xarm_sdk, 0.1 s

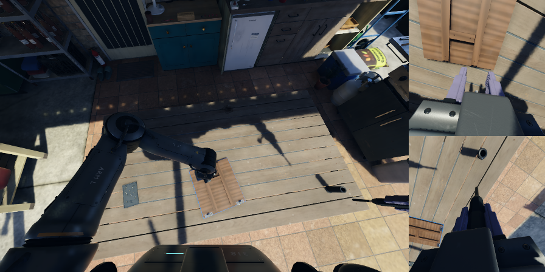R 166 -746 409, 1 0 -100, -66 -75 0, 29. L 290 -2 206, 0 1 -100, -34 94 1, 38. Base. Head 0 69. Camera 216 0 1001, 36 0 -93, 0 -100 0
right.set_servo_cartesian([165.7, -746.1, 408.7, -179.7, -0.2, -41.0])
right.set_gripper_position(263)
left.set_servo_cartesian([290.1, -2.4, 205.8, 179.7, 0.3, -160.2])
left.set_gripper_position(344)
base.move(0.0, 0.0, 0.0)
head.move(0.1, 68.7)

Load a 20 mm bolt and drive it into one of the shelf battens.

right.set_servo_cartesian([165.2, -745.9, 409.5, -179.7, -0.2, -41.0])
right.set_gripper_position(0)
left.set_servo_cartesian([289.6, -2.0, 205.8, 179.7, 0.3, -160.2])
base.move(-24.3, 51.8, -0.1)
